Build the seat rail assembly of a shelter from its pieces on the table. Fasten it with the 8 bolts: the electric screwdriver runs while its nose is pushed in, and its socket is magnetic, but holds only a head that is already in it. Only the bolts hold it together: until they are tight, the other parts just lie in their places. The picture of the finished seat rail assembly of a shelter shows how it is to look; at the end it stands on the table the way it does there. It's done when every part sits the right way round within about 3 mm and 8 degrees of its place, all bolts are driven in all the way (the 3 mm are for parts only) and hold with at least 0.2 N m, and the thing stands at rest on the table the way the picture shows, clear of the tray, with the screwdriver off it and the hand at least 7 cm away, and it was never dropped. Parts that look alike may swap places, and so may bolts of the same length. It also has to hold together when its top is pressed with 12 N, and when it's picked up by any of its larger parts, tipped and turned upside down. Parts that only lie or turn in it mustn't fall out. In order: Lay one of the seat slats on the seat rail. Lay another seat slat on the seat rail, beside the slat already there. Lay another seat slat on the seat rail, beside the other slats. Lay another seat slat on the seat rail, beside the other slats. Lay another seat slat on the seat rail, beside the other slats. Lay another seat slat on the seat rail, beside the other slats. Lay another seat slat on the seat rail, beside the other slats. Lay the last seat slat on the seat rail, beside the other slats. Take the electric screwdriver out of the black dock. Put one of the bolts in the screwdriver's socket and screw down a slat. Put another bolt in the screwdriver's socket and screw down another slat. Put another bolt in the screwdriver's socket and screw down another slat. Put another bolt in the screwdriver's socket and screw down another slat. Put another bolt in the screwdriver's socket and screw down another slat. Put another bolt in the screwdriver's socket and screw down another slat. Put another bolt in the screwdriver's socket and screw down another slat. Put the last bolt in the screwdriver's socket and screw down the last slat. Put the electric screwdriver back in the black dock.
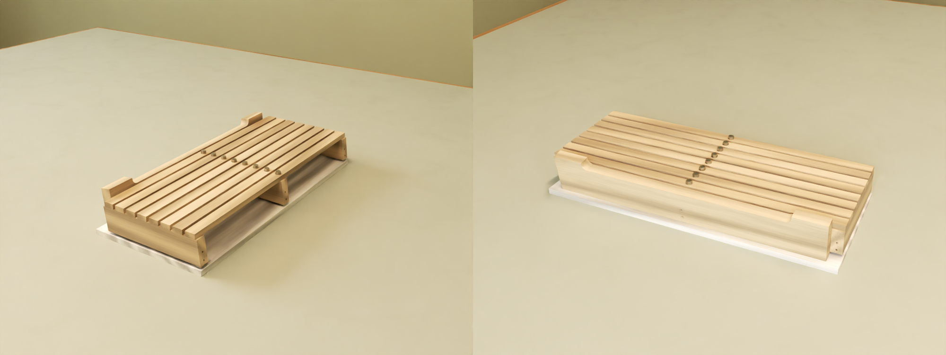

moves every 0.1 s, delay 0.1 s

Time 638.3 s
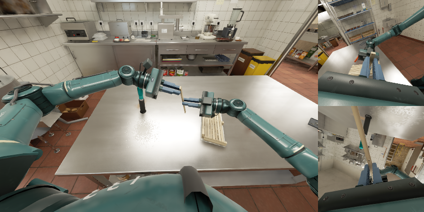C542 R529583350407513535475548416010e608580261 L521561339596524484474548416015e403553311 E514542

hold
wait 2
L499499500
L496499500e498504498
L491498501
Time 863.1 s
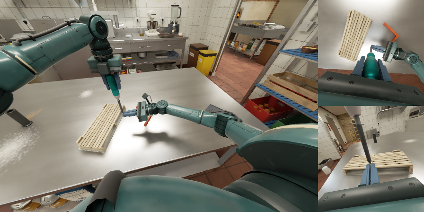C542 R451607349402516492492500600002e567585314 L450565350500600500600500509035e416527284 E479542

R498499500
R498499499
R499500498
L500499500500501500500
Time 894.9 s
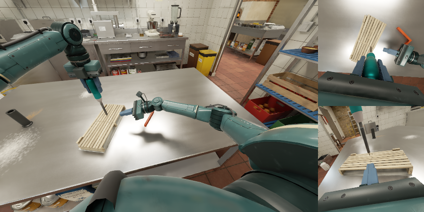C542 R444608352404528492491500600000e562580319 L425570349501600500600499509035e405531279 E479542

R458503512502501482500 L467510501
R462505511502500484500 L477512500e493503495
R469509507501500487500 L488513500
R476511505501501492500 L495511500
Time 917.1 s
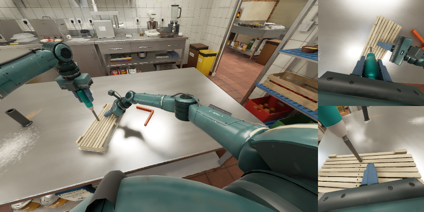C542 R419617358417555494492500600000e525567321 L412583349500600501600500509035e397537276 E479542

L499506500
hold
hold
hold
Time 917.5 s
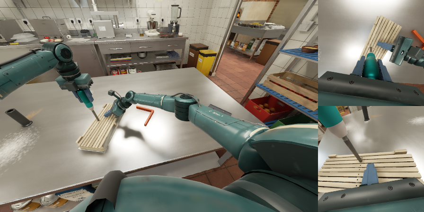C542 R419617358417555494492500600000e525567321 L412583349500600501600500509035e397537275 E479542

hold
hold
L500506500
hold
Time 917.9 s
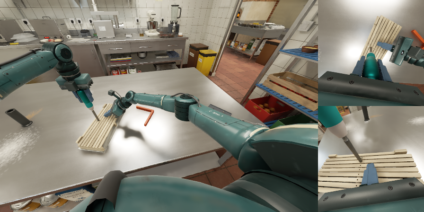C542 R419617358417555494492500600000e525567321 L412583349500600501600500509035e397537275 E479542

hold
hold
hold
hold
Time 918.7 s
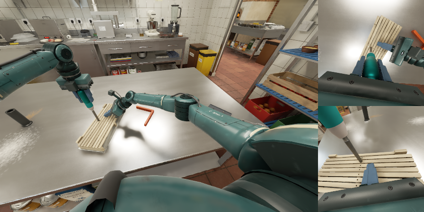C542 R419617358417555494492500600000e525567321 L412583349500600501600500510035e397537275 E479542

L500503501
L500501501
L500500500
L499499500
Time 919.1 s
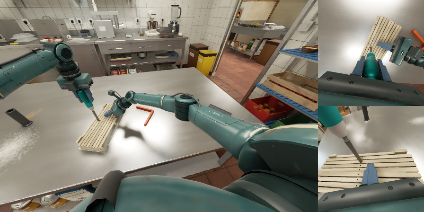C542 R419617358417555494492500600000e525567321 L412583349500600500600500509035e398537276 E479542

R500501500
hold
L500500500
hold
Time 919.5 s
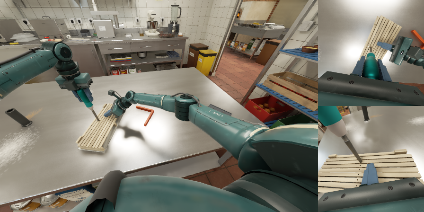C542 R419617358417555494492500600000e525567321 L412582349501600500600499509035e398536276 E479542

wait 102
L500499500
hold
L500496500
L500494500
L500489499
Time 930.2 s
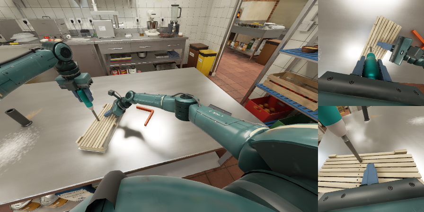C542 R419617357417555494492500600000e525567321 L412582349500600500600500509035e398536275 E479542

L501486499
L501482500
L502477500
R501499500 L505475499
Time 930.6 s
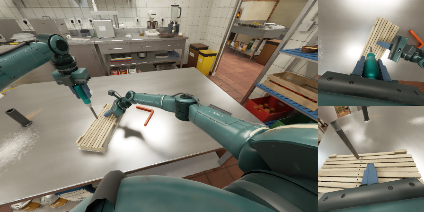C542 R419617358417555494492500600000e525567321 L412576349500600500600500509035e398534276 E479542

R504497500 L507475499
R508492501 L507479500
R513487502500500500514 L506485500
R521486503500500498511 L504492499
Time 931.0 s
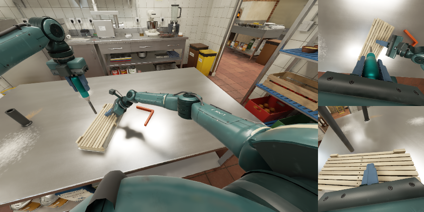C542 R422615358417556494492500600000e528567322 L415566349500600500600500509035e400529276 E479542

R529488504499501497500
R537492505499501495500
R545496505498501493500
R549500506498502492500e539481508
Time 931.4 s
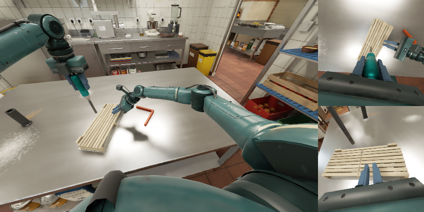C542 R435611359420560494494501600011e540562327 L415565349500600500600500509035e401528277 E479542

R550503506498502491500
R550504506498502491500
R551503506498502491500
R551502505498502491500
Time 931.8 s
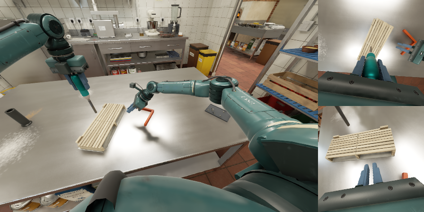C542 R456612362428570495498504600011e557554329 L415565349500600500600500509035e401528277 E479542

R551503505498502491500e531486496
R550503506499502491500
R550504506499502491500 L500499500
R550503506498502491500
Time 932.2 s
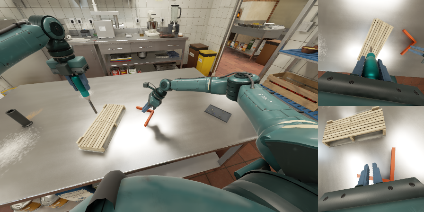C542 R478614364438578496502506600011e570550328 L415566349500600500600500509035e401529277 E479542

R551503506498502491500
R551502506499502492500e526489491
R551501505499503492500 Le501498500
R551500505499503491500
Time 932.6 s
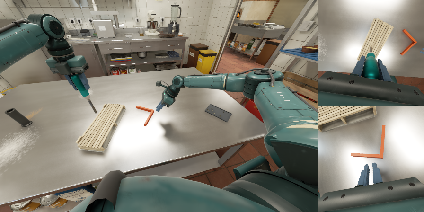C542 R500613367448585497506508600011e582544324 L415565349500600500600500509035e401528277 E479542

R551501506499503491500
R550503506499502491500
R550502507499503491500
R550502506499503491500
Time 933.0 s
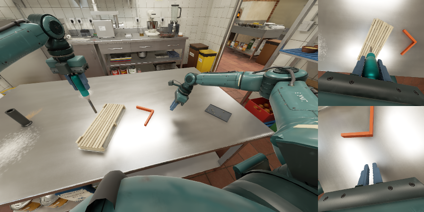C542 R521615369459591497511508599011e591542319 L415565349500600500600500509035e401528276 E479542

R552503506500503491500
R553503506500503491500
R553503506500503491500
R552502507500503491500e511496491
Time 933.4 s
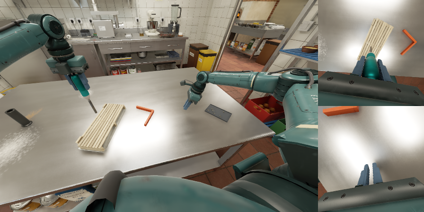C542 R543616372471596498517507598011e599541314 L415565349500600500600500509035e401528276 E479542

R553502508500503491500
R552501508500503491500
R551502506500503492500
R550500506500503492500
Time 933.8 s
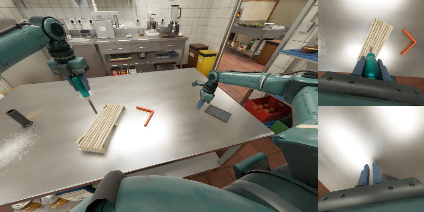C542 R566618375483599499522504597011e603541310 L415566349500600500600500509035e401528276 E479542

R550501506500503491500
R546501506501503491500
R542502505501503492500e502498498
R533501504500502494500 Le501502500
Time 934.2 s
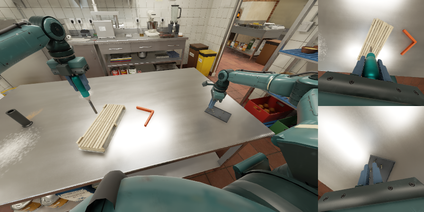C542 R586618377495600501527501596011e606542308 L415566349500600500600500509035e401528276 E479542

R522501503500501496500e500499500
R512500502500501498500
hold
hold
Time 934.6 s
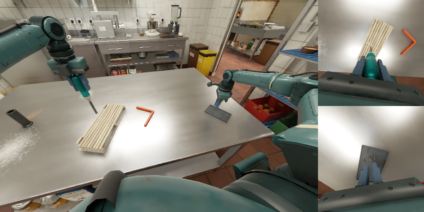C542 R594618378500600500528500596011e606542307 L415566349500600500600500509035e401528276 E479542

hold
hold
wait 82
R500501500500500500503
R500505499
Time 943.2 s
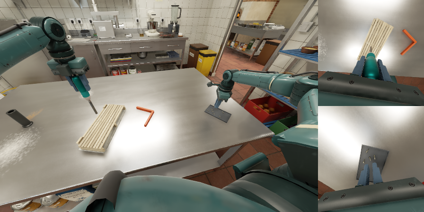C542 R594618378500600500528500596011e606542308 L415567349500600500600500509035e401529276 E479542

R500510499500499500496
R499517498500498500500
R499520498
R500518499500499500500
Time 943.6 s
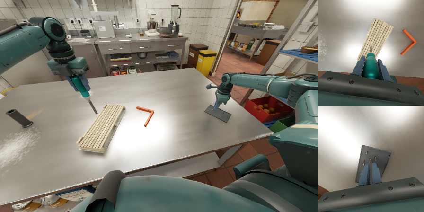C542 R594624378500600500527500596009e605543308 L415567349500600500600500509035e401529276 E479542

R501513500
R501509500
R500505500
hold
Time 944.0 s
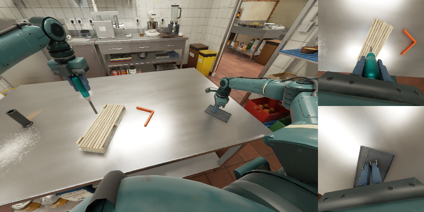C542 R594629378500600500526500596009e604545309 L415567349500600500600500509035e401529276 E479542

hold
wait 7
R500501500
R500502500
R500503500
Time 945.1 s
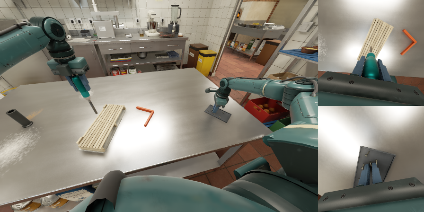C542 R594630378500600500526500596009e604545309 L415567349500600500600500509035e401529276 E479542

R500503499
R500503499
R500503499
R500500500
hold
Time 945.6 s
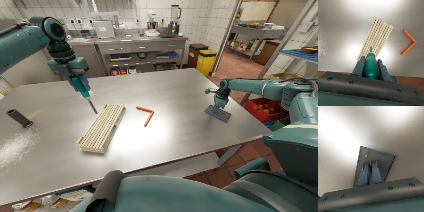C542 R594630378500600501526499596008e604546309 L415567349500600500600500509035e401529276 E479542

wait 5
R500500499
R500500499500500500491
hold
hold
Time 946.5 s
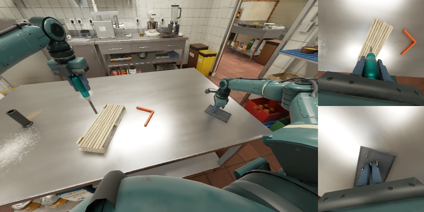C542 R594630377500600500526500596005e604546309 L415567349500600500600500509035e401529276 E479542

hold
hold
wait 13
L501499500
R500496500 L506499500
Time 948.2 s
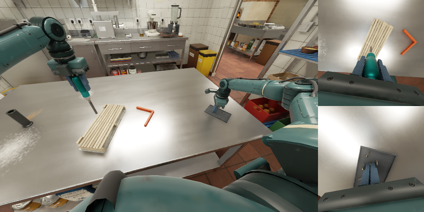C542 R594630377500600500526500596002e604546309 L415567349500600500600500509035e401529276 E479542

R500491500 L513499501
R498483500 L526499501
R495478500500499502500 L537499501
R485478498500498505500 L546498501
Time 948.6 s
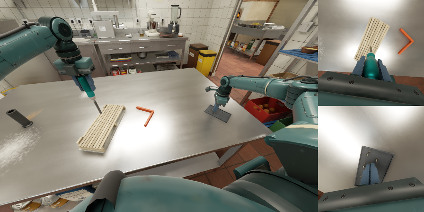C542 R593625377499600500526500596002e605545308 L423567349500600500600500509035e403529278 E479542

R474482494499498508500 L549497502
R462489492499497511500 L547498502
R453494490499497514500 L541500501e520497509
R448497488499496516500 L529501500
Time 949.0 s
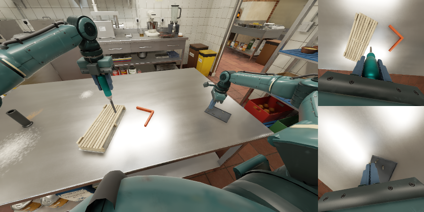C542 R581619375486599500522503597002e607543306 L443566350500600500600500509035e411529282 E479542

R446497488500496517500 L519500500
R446498488500496516500 L509500500
R447497490500497516500
R448497490500497517500e496503504 L500499500
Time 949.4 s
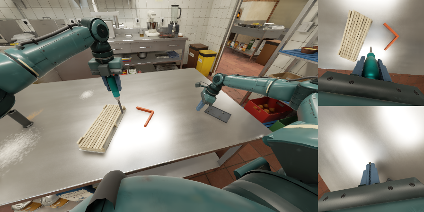C542 R558618370464593498515508598002e607544306 L450567350500600500600500509035e416529284 E479542

R449497489500496517500
R448496489501496516500
R447495489501497516500
R447495490501497517500
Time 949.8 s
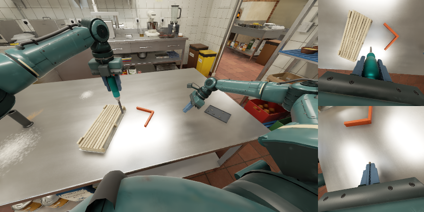C542 R536617366443582496508510599002e605547308 L450567350500600500600500509035e416529284 E479542

R448496490501497517500
R449496489501497516500e489511509
R448495489502497516500
R448495490502498516500
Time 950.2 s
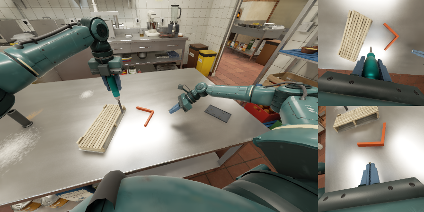C542 R516615362427568494502510599002e601551311 L450567350500600500600500509035e416529284 E479542

R449495489502498517500
R450496489502498517500
R450496489502498516500e480533502
R449495488502499516500e478541498
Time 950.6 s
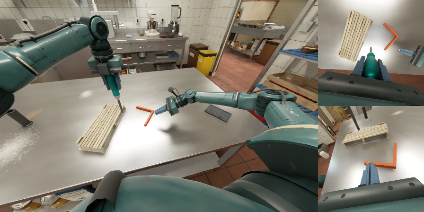C542 R494612357413549493496507600002e594559315 L450566350500600500600500509035e416528284 E479542

R451494488502499516500e475545494
R452495489502499516500
R452495489502499515500
R457496492502500511500e469531494
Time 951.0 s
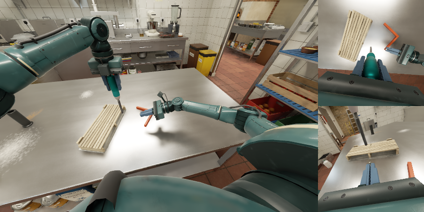C542 R470611352404525492492503600002e583577313 L450567350500600500600500509035e416528284 E479542

R465496495501500508500
R474497497
R481498499501500502500
R488499500 L500499500
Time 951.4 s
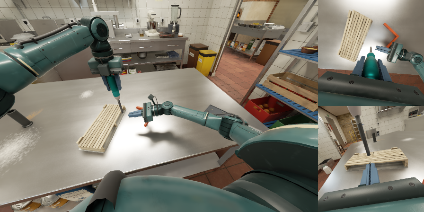C542 R457609350402516492492500600002e572586312 L450567350500600500600500509035e416528284 E479542

R492499499
hold
hold
hold
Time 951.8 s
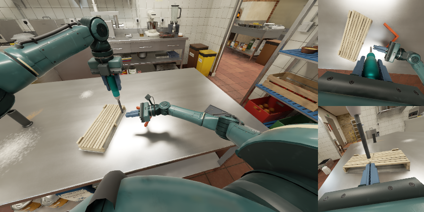C542 R454609350402515492492500600002e568587312 L450567350500600500600500509035e416528284 E479542

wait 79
R498500500
R495499500
R492498499
R492498499
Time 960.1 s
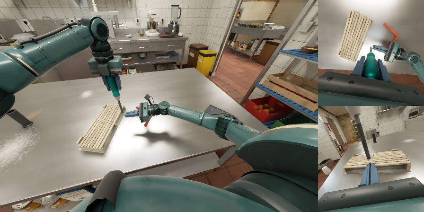C542 R452608350401515492492500600002e568587313 L450567350500600500600500509035e416528284 E479542

R493498499
R495498499
R497498499
R499498500
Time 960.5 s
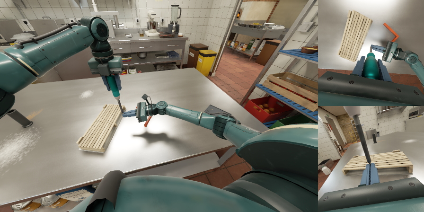C542 R450608350402515492492500600002e566587313 L450567350500600500600500509035e416528284 E479542

R499498500
R499499499
R500499498
R501499498
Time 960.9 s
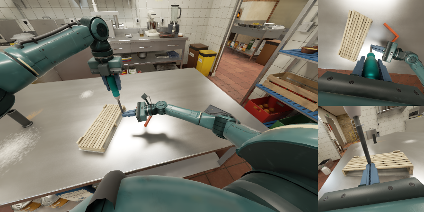C542 R449607349402516492492500600002e565586314 L450567350500600500600500509035e416528284 E479542

R502499499
R502499500
hold
R500499501
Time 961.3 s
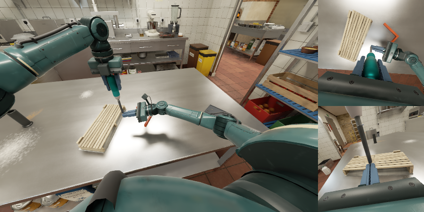C542 R450607349402516492492500600002e566586313 L450566350500600500600500509035e416528284 E479542

R500499502
R499499502
hold
R498499499
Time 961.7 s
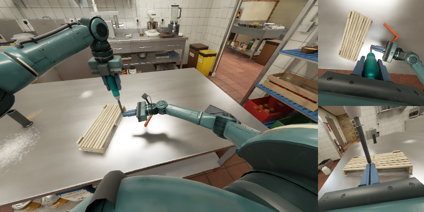C542 R450607350402516492492500600002e566586314 L450566350500600501600500509035e416528284 E479542

hold
R499499498
R500499498 L501500500500503499500
R501499498 L501500500500508499500
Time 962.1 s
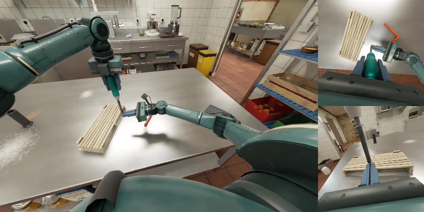C542 R450607349402516492492500600002e566586314 L450566350499600500600501508035e416528284 E479542

R501499499 L501499500501517499500
R501498500 L500499500501528500500
R500499501 L499499500501535500500e498498499
R500500501 L499499500500537500500
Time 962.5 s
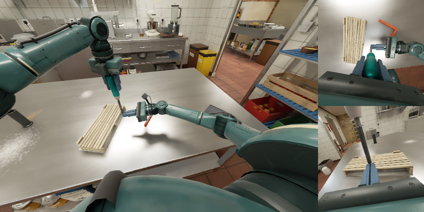C542 R450606349401515492492500600001e566586314 L450566350500600500597500477035e416529284 E479542

R500500501 L499499500500524501500
R500500501 L500499500500497501500
L500499500500475500500
R499500500 L499498500500465500500
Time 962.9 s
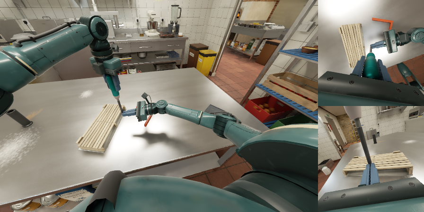C542 R450606350402515492492500600002e566586314 L450566350500600500592500461035e416528284 E479542

L500498500500462500500e499497500
R500500499e500498499 L500498499500462500500
L500499499500463499500e499498499
R502502499 L500500500500462499500
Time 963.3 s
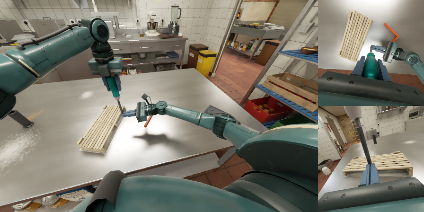C542 R449607349401515492492500600001e565586314 L449567350500600500599500515035e416528285 E479542

L501497501501463499500
R501500500 L501498500501465500500
R500500500 L500499500500478500500
R500500501 L500499500500502500500
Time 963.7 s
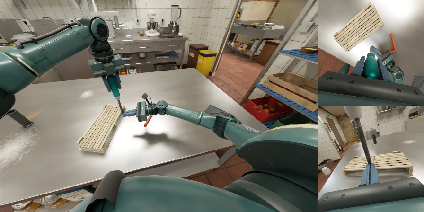C542 R450607349401515492492500600001e566586314 L450567350500600500579500562035e416529284 E479542

R500499501 L500499500500521500500
R499499500 L500499500500530500500e499497499
L500499499500532500500
R499499499 L500499499500531500500
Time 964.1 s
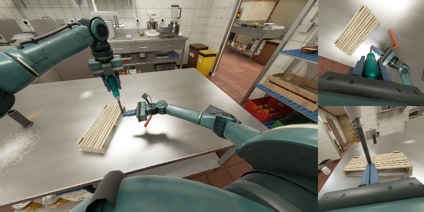C542 R450607350402516492492500600001e566586314 L449567350500600500593500536035e416529284 E479542

L500499500500524500500
L500499500500512500500
hold
hold
